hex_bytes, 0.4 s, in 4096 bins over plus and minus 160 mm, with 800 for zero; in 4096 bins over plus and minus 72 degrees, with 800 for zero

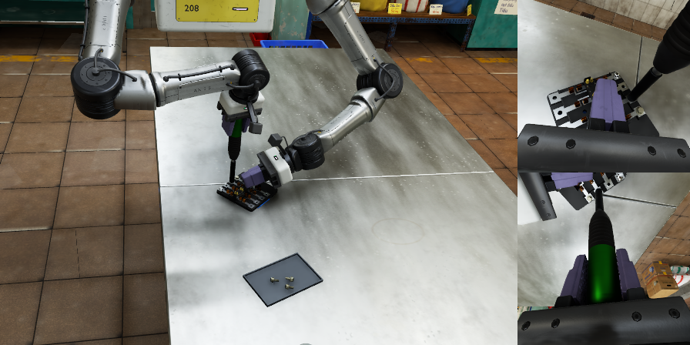R 1 684 1147, -14 96 23, -85 0 -52, 31. L 44 816 1107, -87 35 -34, -36 -1 93, 0. Base. Camera 867, 5 58 81, 100 -9 0

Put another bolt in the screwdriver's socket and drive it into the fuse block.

7D37FF759800800800FFF800800800800800800FFF800800800
